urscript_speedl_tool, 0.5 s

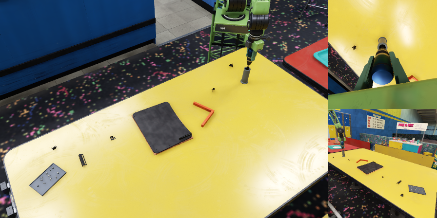R 475 1028 1339, 2 100 1, 38 0 -92, 36. Base. Camera 1971, -2 73 68, 100 3 0

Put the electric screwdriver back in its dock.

speedl(in_tool([-0.002, 0.000, 0.076, 0.00, 0.00, 0.00]), a=5)
rq_move(252)
set_base([0.000, 0.000, 0.000])
